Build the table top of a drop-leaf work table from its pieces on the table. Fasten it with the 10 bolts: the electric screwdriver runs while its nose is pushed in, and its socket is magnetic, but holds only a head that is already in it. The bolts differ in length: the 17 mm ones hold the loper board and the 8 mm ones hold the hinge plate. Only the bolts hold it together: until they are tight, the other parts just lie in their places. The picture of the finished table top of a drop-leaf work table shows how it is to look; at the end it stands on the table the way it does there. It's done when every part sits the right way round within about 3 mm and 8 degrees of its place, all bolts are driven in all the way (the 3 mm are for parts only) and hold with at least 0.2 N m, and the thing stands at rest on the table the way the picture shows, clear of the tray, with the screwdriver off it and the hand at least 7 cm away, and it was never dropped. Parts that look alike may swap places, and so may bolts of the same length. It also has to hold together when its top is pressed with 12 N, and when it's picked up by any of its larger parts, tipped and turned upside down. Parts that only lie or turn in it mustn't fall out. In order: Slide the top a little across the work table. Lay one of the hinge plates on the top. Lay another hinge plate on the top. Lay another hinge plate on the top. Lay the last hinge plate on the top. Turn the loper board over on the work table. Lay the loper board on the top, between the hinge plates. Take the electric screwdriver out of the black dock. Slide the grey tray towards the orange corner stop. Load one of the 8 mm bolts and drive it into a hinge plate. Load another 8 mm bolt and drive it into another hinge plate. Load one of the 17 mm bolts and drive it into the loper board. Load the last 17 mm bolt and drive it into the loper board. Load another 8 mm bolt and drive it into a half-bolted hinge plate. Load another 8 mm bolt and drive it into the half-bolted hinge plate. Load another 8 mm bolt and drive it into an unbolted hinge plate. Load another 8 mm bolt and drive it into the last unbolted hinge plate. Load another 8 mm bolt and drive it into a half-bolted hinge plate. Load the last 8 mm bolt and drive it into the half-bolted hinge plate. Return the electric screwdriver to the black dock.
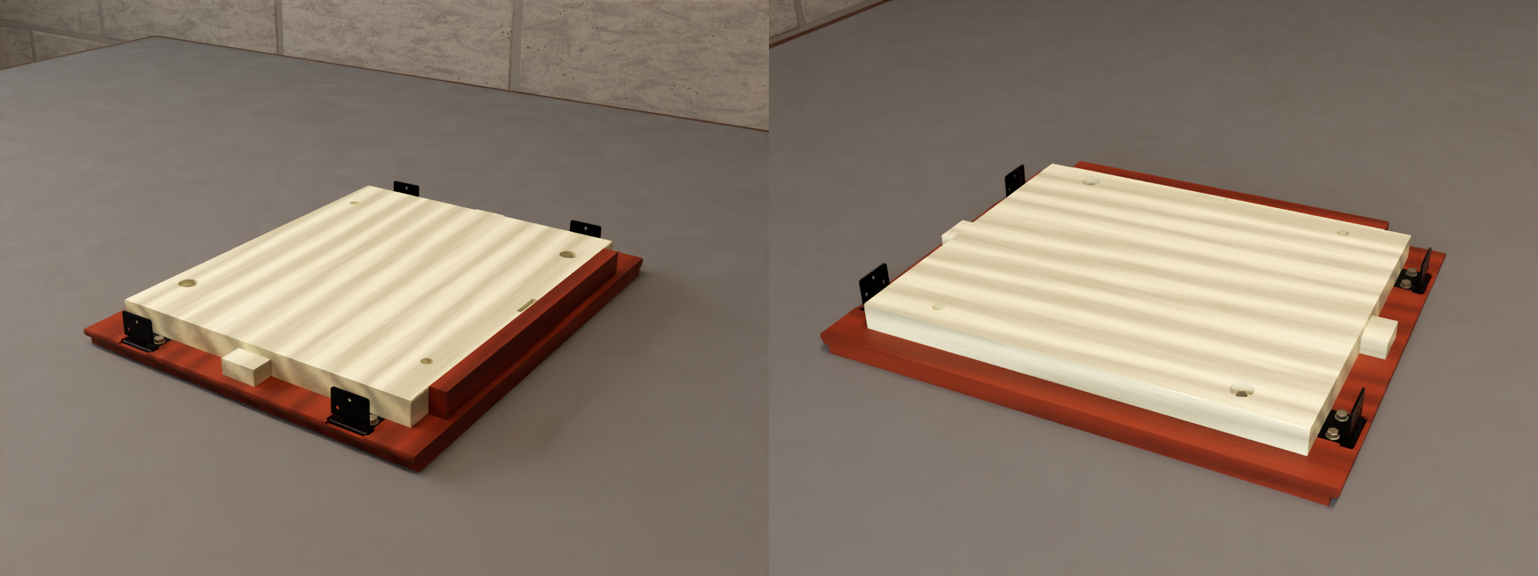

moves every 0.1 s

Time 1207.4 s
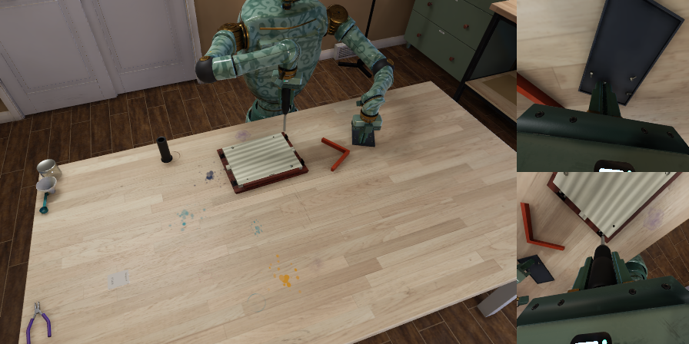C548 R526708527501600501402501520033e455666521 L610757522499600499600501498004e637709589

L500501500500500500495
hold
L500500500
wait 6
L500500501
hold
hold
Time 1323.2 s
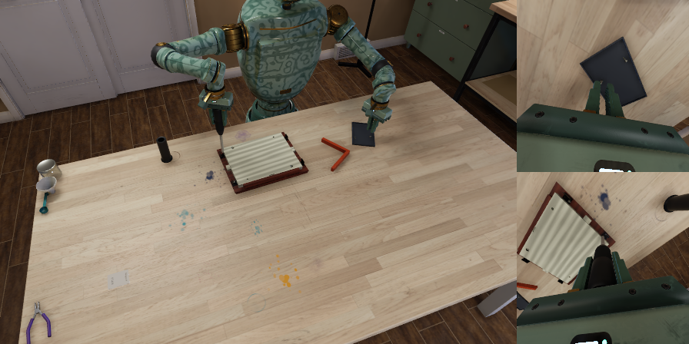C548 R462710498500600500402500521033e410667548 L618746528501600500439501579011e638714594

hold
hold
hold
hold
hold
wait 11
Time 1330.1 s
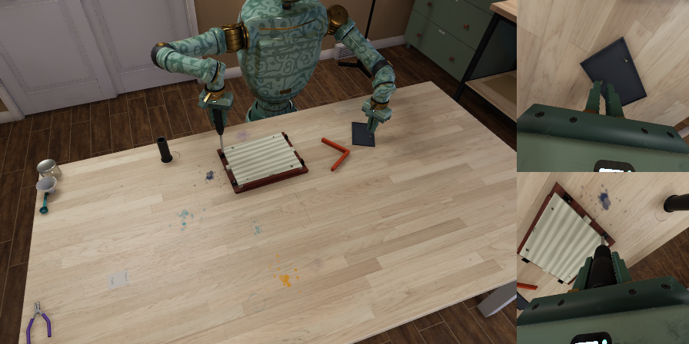C548 R462710498500600500402500521033e410667548 L618746528501600500439501579011e638714594

hold
hold
hold
hold
hold
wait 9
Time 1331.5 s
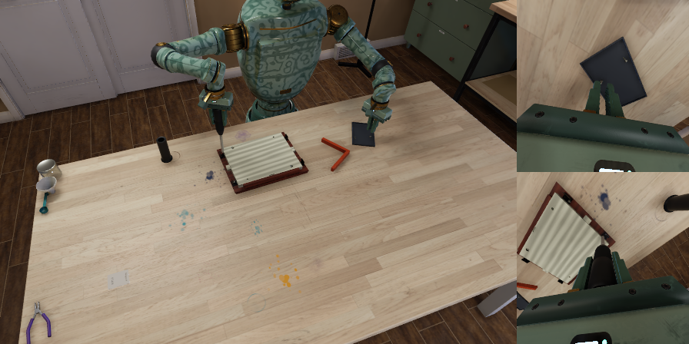C548 R462710498500600500402500521033e410667548 L618746528501600500439501579011e638714594

hold
hold
hold
hold
hold
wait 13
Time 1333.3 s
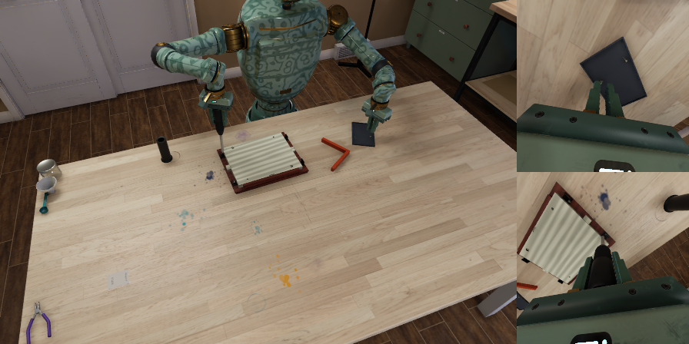C548 R462710498500600500402500521033e410667548 L618746528501600500439501579011e638714594

hold
hold
hold
hold
hold
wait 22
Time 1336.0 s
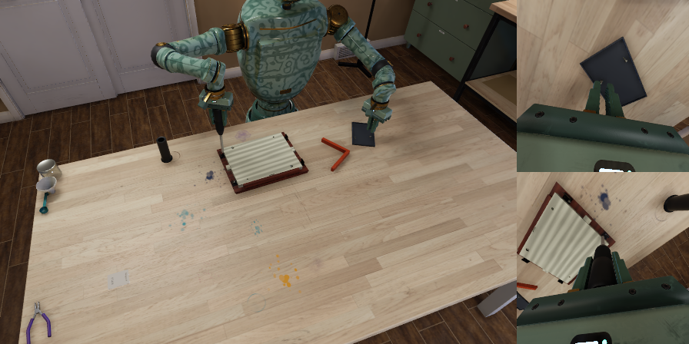C548 R462710498500600500402500521033e410667548 L618746528501600500439501579011e638714594

hold
hold
hold
hold
hold
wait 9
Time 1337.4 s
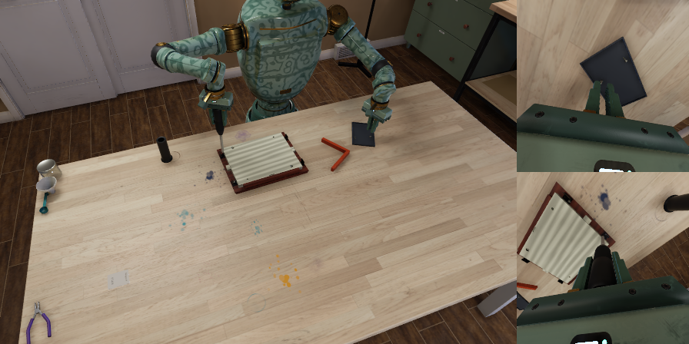C548 R462710498500600500402500521033e410667548 L618746528501600500439501579011e638714594

hold
hold
hold
hold
hold
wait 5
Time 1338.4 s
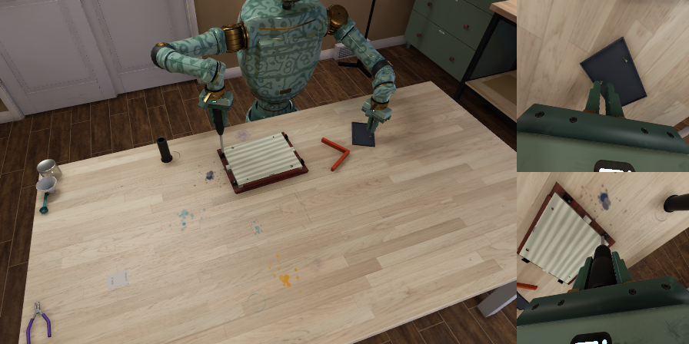C548 R462710498500600500402500521033e410667548 L618746528501600500439501579011e638714594

hold
hold
hold
hold
hold
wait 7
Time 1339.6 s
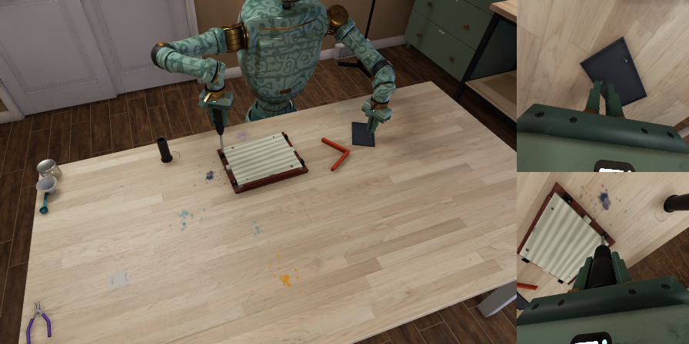C548 R462710498500600500402500521033e410667548 L618746528501600500439501579011e638714594

R500500501 L501501501
R500502501 L501505501
R500506501 L501510501500499500500
R499509502 L500515500500497500500
R499510502 L501517500
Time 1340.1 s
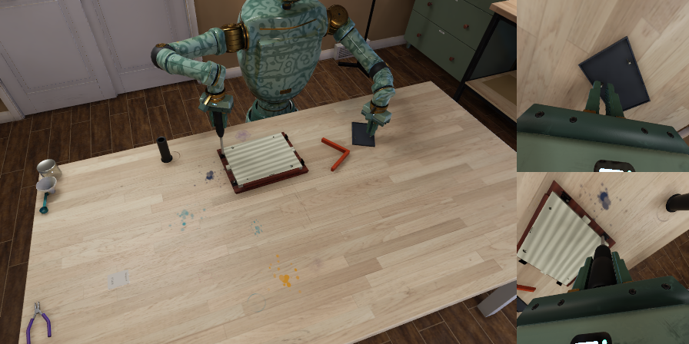C548 R462713499500600500402500521033e409668548 L618751528501600500437501578011e637717595

R499509501 L501515501500499500500
R500506501 L501511501500499500500
R500503501 L500508501
R500501501 L500505501
R500500501 L500503501
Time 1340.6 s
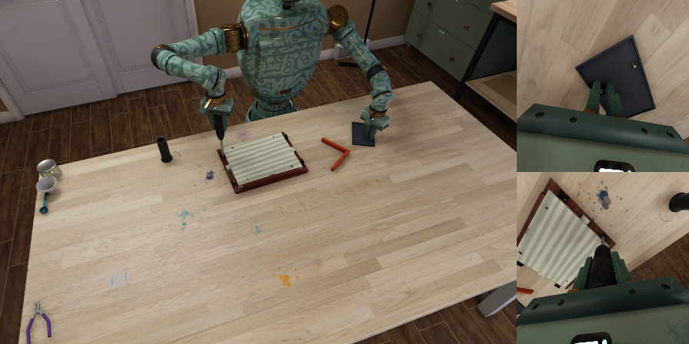C548 R462716499500600500402500521033e409669548 L618756528501600500437500577011e634721596

R500500501
R500500500 L500501500
hold
R501498501
R500498502 L500500501500500500489
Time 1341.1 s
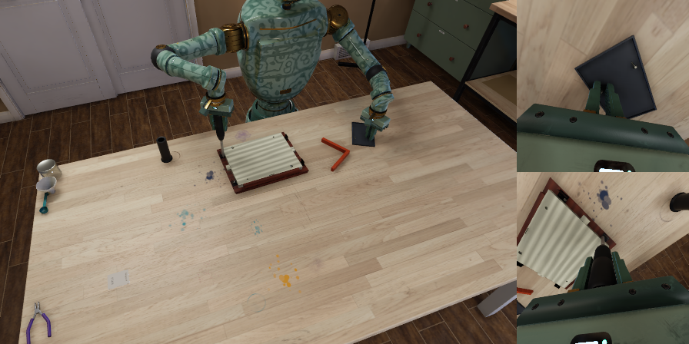C548 R462717499500600500402500521033e409669548 L618757528501600500437500577011e634721596

R499498501
hold
R500499500
R500500501
R500500501
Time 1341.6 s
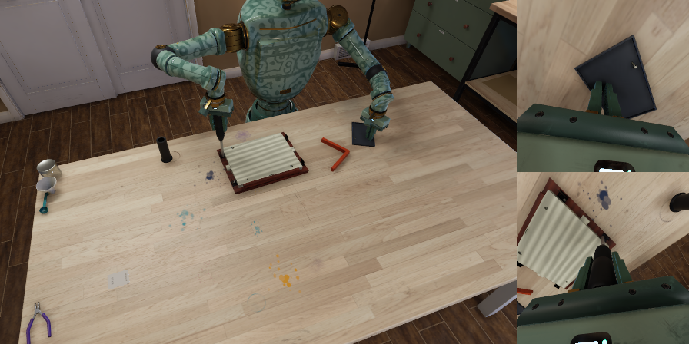C548 R462717499500600500402500521033e409669549 L618757528501600500437500577006e634721596

R500500501
hold
hold
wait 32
R501500500
R501501500
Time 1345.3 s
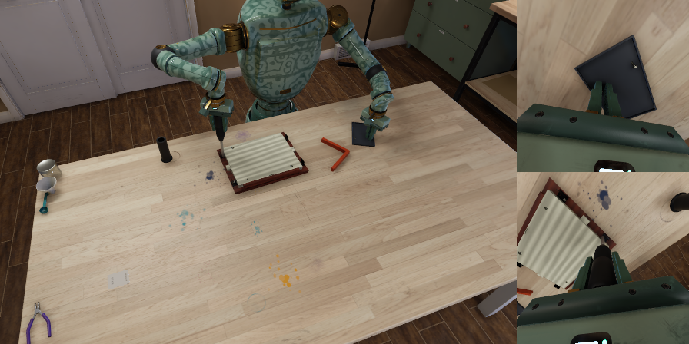C548 R462718499500600500402500521033e409669548 L618757528501600500437500577006e634721596

R501503500
R500503500
R500503500
R500503501
hold
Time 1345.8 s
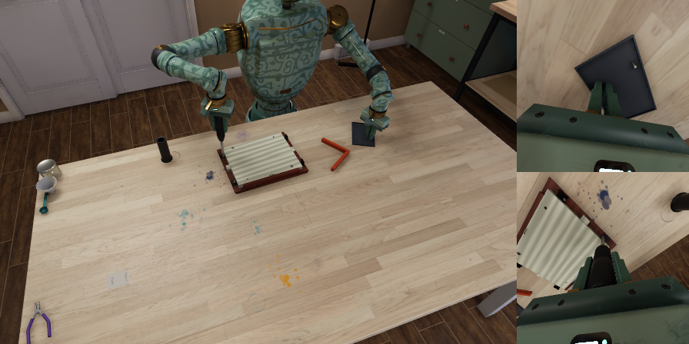C548 R463718499500600500402500521033e409670548 L618757528501600500437500577006e634721596

R499503501
R499503501
hold
R499503500
R500503500
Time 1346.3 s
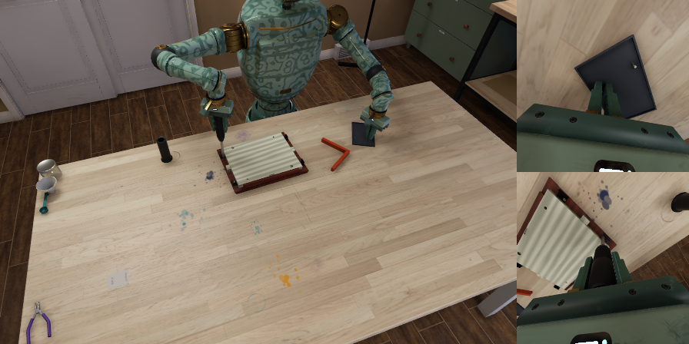C548 R462718499501600500402501521033e409670548 L618757528501600500437500577006e634721596

hold
hold
hold
hold
hold
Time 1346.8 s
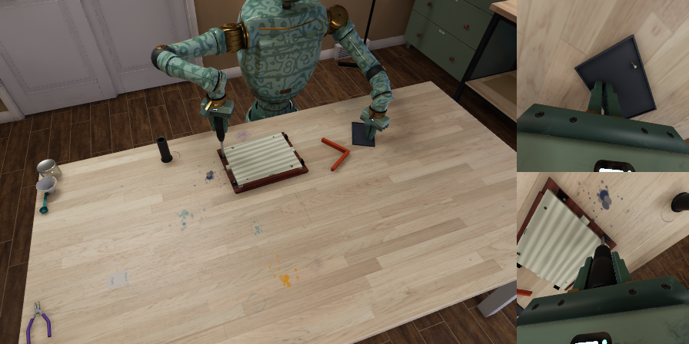C548 R462718499500600500402500521033e409670548 L618757528501600500437500577006e634721596

R500503501e500514499
hold
hold
hold
R500503501
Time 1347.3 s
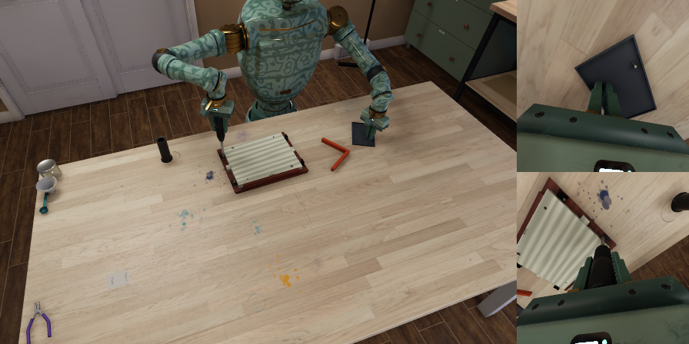C548 R462719499500600499402500521033e409673548 L618757528501600500437500577006e634721596

hold
R500504500
hold
hold
L499499500
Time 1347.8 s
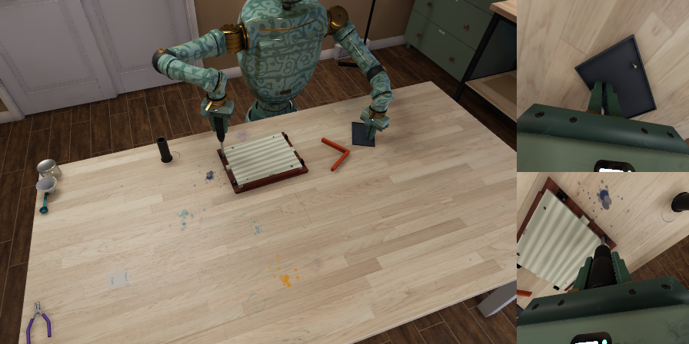C548 R462719499500600500402500521033e409673548 L618757528501600500437500577006e634721596

L498499501e497500502
L496499503
R499503501 L494499505
R499504501 L493500505
L495499504500500500515
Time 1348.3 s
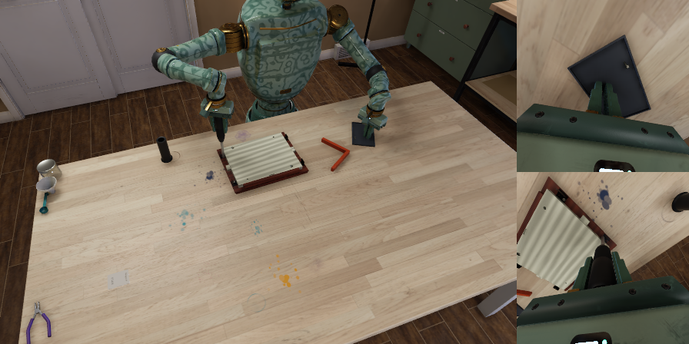C548 R462719499500600499402500521033e409673548 L616757530501600500437501577008e634721597

L497499503500500500504
hold
R500504500 L500500500
hold
hold
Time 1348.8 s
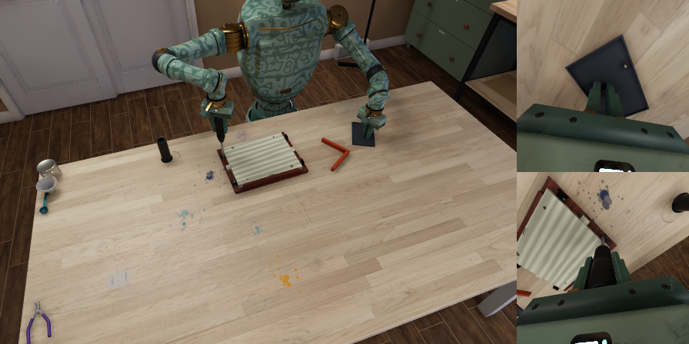C548 R462719499500600500402500521033e409673548 L615757531501600500437501577010e634721597

hold
L502500502
L504500503
L506500505
L507499506
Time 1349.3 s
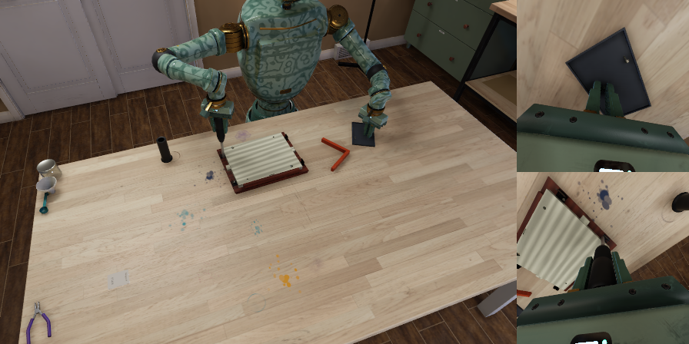C548 R462719499500600500402500521033e409673548 L617757532501600500437501577010e635721599

L507499506
L505499504
L502499502
hold
hold
L500500500
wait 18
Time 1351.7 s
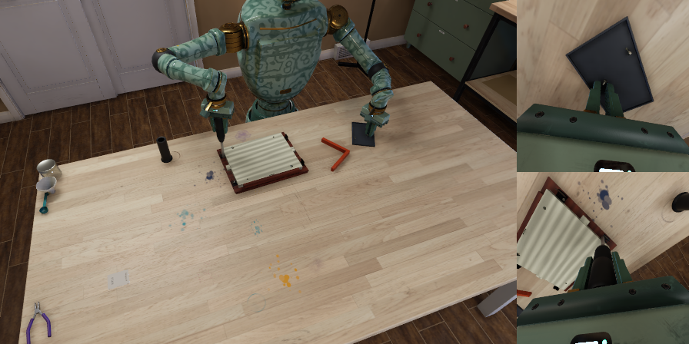C548 R462719499500600500402500521033e409673548 L619757534501600500437501577010e637721601

hold
hold
hold
hold
hold
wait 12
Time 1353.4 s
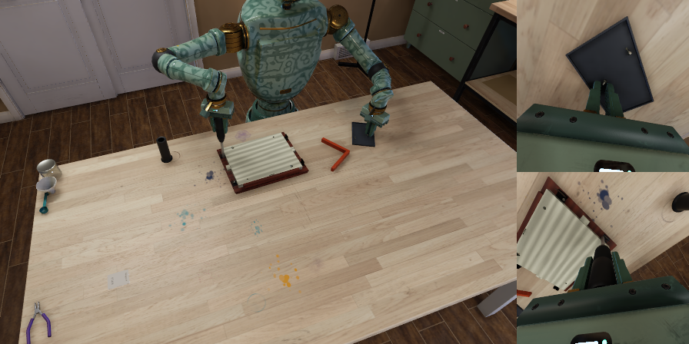C548 R462719499500600500402500521033e409673548 L619757534501600500437501577010e637721601

R500503501 L500500500500501500500
R500501501 L501500500500507500500
R500498501 L502500501500511500497
R500493501 L501500501500508500504
R500487501
